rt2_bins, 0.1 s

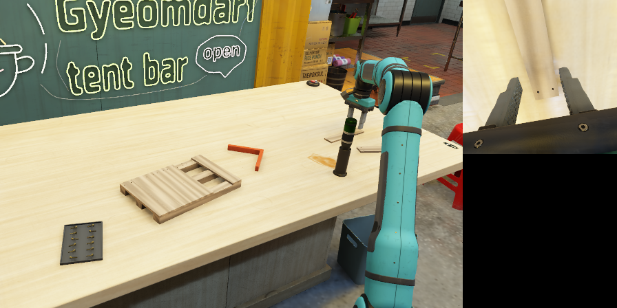R 687 -624 45, 0 -1 -100, 100 -1 0, 48. Base. Camera -257 784 725, 68 -56 -47, -60 -80 7

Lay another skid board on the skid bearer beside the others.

0 128 129 123 128 128 128 145 128 128 128
